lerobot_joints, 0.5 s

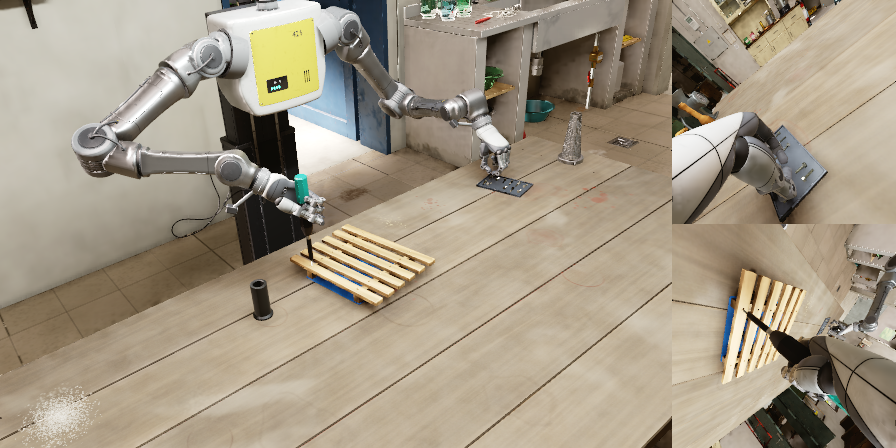R joints 17 71 -41 129 46 -25 -85, 592 -253 193, 94 17 -30, -29 84 -46, 0, tips 25 81 121, 25 86 105, 6 51 82, -12 47 78. L joints -6 38 1 114 31 -68 13, 508 473 38, 0 1 -100, -100 0 0, 0, tips 18 -40 122, 19 -62 124, 7 -46 80, -11 -44 72. Torso joints 751. Base. Camera 1603 -912 876, -71 50 -50, 61 79 -7
{"right_j1.pos": 17.3, "right_j2.pos": 71.0, "right_j3.pos": -41.5, "right_j4.pos": 129.4, "right_j5.pos": 46.3, "right_j6.pos": -25.2, "right_j7.pos": -85.3, "right_grip.pos": 0, "right_thumb_x.pos": 24.7, "right_thumb_y.pos": 80.7, "right_thumb_z.pos": 121.2, "right_index_x.pos": 25.1, "right_index_y.pos": 86.0, "right_index_z.pos": 105.2, "right_middle_x.pos": 5.9, "right_middle_y.pos": 50.8, "right_middle_z.pos": 82.4, "right_ring_x.pos": -12.3, "right_ring_y.pos": 47.0, "right_ring_z.pos": 77.9, "left_j1.pos": -5.8, "left_j2.pos": 37.9, "left_j3.pos": 1.1, "left_j4.pos": 114.2, "left_j5.pos": 30.8, "left_j6.pos": -68.0, "left_j7.pos": 13.4, "left_grip.pos": 0, "left_thumb_x.pos": 17.9, "left_thumb_y.pos": -39.6, "left_thumb_z.pos": 121.9, "left_index_x.pos": 19.3, "left_index_y.pos": -61.7, "left_index_z.pos": 123.5, "left_middle_x.pos": 7.2, "left_middle_y.pos": -46.4, "left_middle_z.pos": 79.8, "left_ring_x.pos": -10.7, "left_ring_y.pos": -43.7, "left_ring_z.pos": 71.5, "t1.pos": 751.5, "forward.pos": 0.0, "left.pos": 0.0, "turn_left.pos": 0.0}

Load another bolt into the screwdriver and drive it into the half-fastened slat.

{"right_j1.pos": 17.0, "right_j2.pos": 71.3, "right_j3.pos": -41.4, "right_j4.pos": 129.7, "right_j5.pos": 46.3, "right_j6.pos": -25.2, "right_j7.pos": -85.2, "right_grip.pos": 0, "right_thumb_x.pos": 28.2, "right_thumb_y.pos": 95.9, "right_thumb_z.pos": 109.0, "right_index_x.pos": 25.1, "right_index_y.pos": 78.9, "right_index_z.pos": 104.2, "right_middle_x.pos": 5.8, "right_middle_y.pos": 51.2, "right_middle_z.pos": 78.6, "right_ring_x.pos": -12.4, "right_ring_y.pos": 47.3, "right_ring_z.pos": 74.1, "left_j1.pos": -5.8, "left_j2.pos": 37.9, "left_j3.pos": 1.0, "left_j4.pos": 114.2, "left_j5.pos": 30.8, "left_j6.pos": -68.0, "left_j7.pos": 13.4, "left_grip.pos": 1, "left_thumb_x.pos": 17.9, "left_thumb_y.pos": -39.4, "left_thumb_z.pos": 122.0, "left_index_x.pos": 19.2, "left_index_y.pos": -61.7, "left_index_z.pos": 123.6, "left_middle_x.pos": 7.1, "left_middle_y.pos": -45.9, "left_middle_z.pos": 79.9, "left_ring_x.pos": -10.7, "left_ring_y.pos": -43.8, "left_ring_z.pos": 71.7, "t1.pos": 751.3, "forward.pos": 0.0, "left.pos": -0.1, "turn_left.pos": 0.0}
